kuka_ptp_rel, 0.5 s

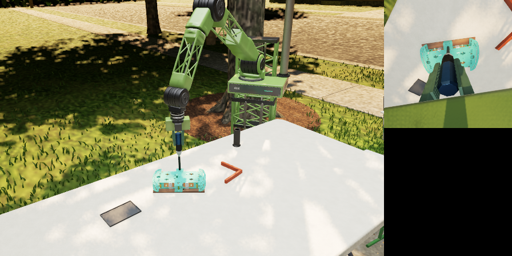R joints 10 53 93 0 35 -38, 918 -157 947, 0 0 -100, -46 89 0, 28. Torso joints 786. Base. Camera 2141 420 1641, -84 -35 -41, -37 93 -2

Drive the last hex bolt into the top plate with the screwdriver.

PTP_REL {A1 -0.01, A2 0.12, A3 0.02, A4 0.00, A5 -0.13, A6 0.02}
GRIP(14.6)
